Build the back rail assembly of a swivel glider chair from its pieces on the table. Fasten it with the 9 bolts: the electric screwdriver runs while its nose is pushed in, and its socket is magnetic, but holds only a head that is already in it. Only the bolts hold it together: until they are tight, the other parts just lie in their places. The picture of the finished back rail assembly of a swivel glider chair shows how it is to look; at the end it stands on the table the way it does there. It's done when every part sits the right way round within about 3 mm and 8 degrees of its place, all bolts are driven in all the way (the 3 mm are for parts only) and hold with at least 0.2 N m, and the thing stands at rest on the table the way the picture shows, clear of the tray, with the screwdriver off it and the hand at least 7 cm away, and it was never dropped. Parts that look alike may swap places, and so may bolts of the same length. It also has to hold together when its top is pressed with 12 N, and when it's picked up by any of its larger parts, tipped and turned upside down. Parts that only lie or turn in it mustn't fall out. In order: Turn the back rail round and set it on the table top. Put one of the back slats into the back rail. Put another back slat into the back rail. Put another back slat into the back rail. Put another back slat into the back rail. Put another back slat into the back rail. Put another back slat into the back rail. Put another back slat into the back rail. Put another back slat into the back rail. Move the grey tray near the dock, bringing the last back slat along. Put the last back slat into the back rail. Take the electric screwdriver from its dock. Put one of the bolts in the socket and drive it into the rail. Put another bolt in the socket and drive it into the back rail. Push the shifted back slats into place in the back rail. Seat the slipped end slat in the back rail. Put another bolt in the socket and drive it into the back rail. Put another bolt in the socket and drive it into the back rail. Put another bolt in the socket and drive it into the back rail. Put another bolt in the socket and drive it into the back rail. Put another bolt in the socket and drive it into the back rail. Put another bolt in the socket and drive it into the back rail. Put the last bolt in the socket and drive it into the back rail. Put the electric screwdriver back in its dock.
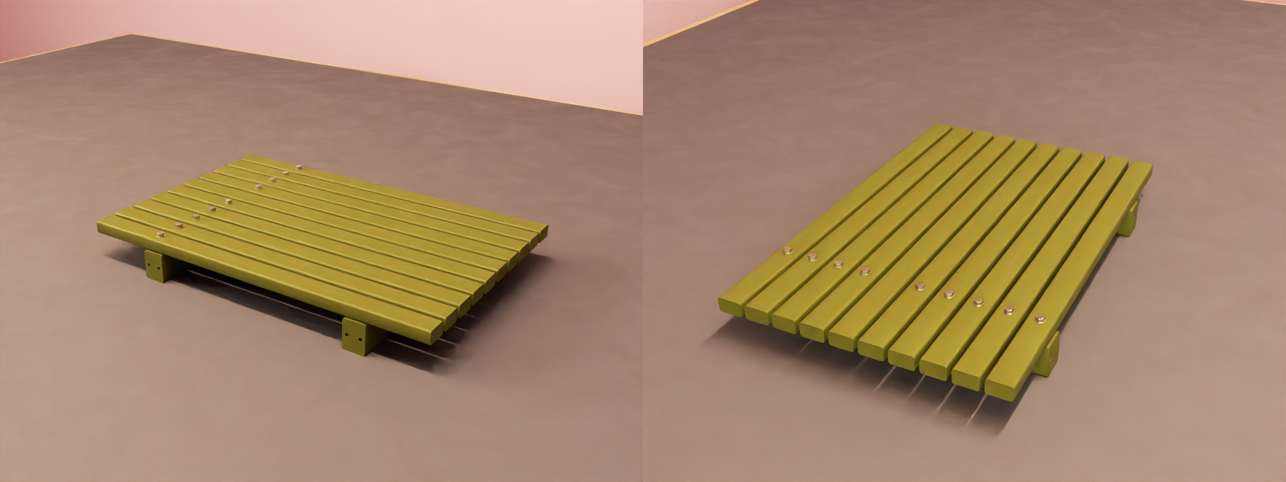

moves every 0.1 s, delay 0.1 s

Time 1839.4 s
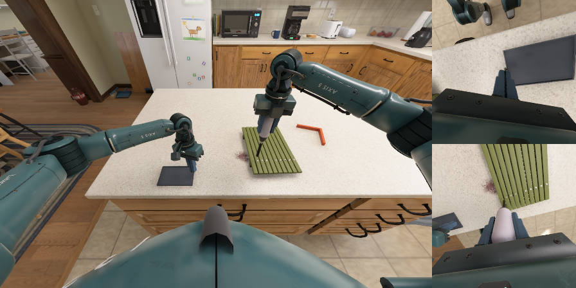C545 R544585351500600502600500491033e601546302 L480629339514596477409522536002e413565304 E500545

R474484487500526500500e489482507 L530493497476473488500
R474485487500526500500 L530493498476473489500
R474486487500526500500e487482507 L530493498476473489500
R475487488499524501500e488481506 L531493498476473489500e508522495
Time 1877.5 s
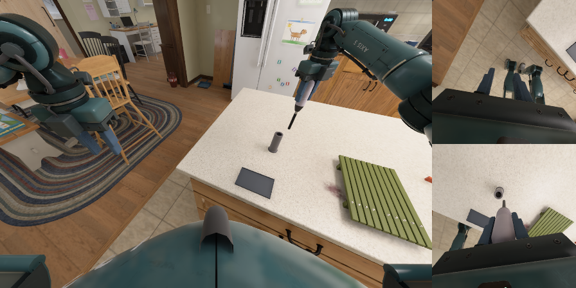C545 R582568376500600502596500529033e596532304 L436568311500600500600500500040e375531269 E500545

hold
hold
hold
hold
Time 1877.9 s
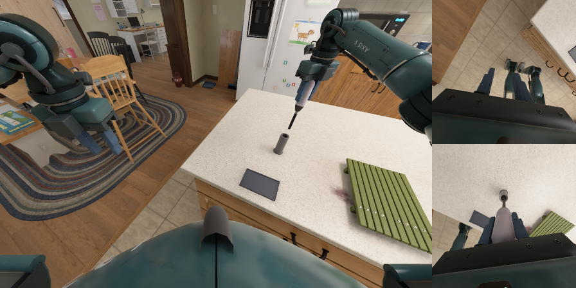C545 R582568376499600502596500529033e597532304 L436568311500600500600500500040e375531270 E500545

hold
hold
hold
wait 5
R500503501
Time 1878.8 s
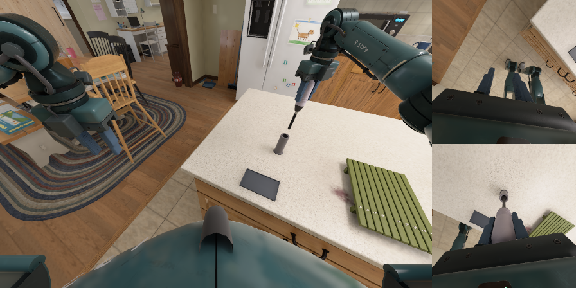C545 R582568376499600502596500529033e597532304 L436568311500600500600500500040e375531270 E500545

R499510502
R499518502
R499523501
R500526500
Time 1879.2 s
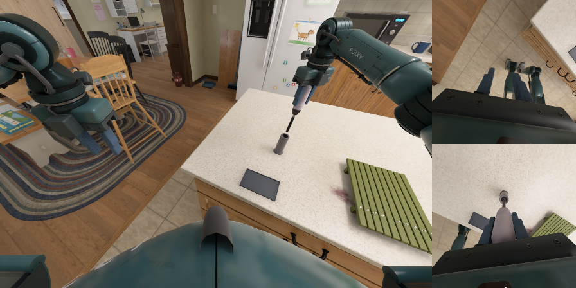C545 R582575377499600502596500529033e597536304 L436568311500600500600500500040e375531270 E500545

R500529500
R500530500
R500531499
R500531499
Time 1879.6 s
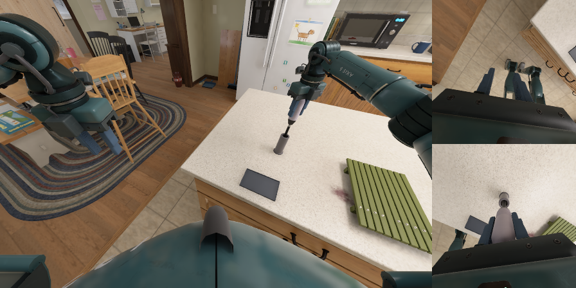C545 R582588377499600502596500529033e599542303 L436568311500600500600500500040e375531270 E500545

R500531499
R500528499
R500525500
R500517500
